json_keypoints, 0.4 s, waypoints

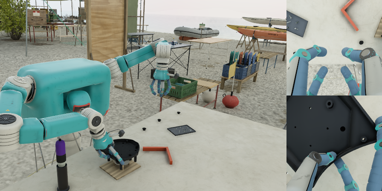R 391 -77 92, 5 40 -91, -10 -91 -41, 0, tips 0 -4 121, 85 0 117, 0 6 122, -85 0 116. L 390 290 287, 0 0 -100, 71 -71 0, 39, tips 0 26 123, 26 0 123, 0 -26 123, -26 0 123. Base. Camera 1049 -732 675, -57 76 -32, 79 61 5
{"right": {"points": [385.4, -125.8, 201.6, 392.5, -68.2, 96.1, 390.4, -86.3, 88.0], "thumb": [0.0, -3.7, 121.3], "index": [84.8, 0.0, 116.6], "middle": [0.0, 6.4, 121.9], "ring": [-85.3, 0.0, 116.2]}, "left": {"points": [390.7, 289.9, 407.1, 411.2, 268.8, 287.0, 369.2, 310.9, 287.2], "thumb": [0.0, 26.5, 123.0], "index": [26.2, 0.0, 123.4], "middle": [0.0, -26.4, 122.9], "ring": [-26.4, 0.0, 123.2]}, "base": [0.0, 0.0, 0.000]}

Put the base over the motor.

{"right": {"points": [385.4, -124.3, 193.9, 392.2, -67.9, 87.7, 390.0, -86.1, 79.8], "thumb": [0.0, 23.9, 94.7], "index": [78.9, 0.0, 119.5], "middle": [0.0, -30.4, 83.9], "ring": [-79.3, 0.0, 119.4]}, "left": {"points": [390.8, 289.3, 407.2, 411.2, 268.7, 287.0, 368.9, 310.9, 287.4], "thumb": [0.0, 27.1, 123.3], "index": [26.1, 0.0, 123.4], "middle": [0.0, -26.7, 123.0], "ring": [-26.8, 0.0, 123.3]}}
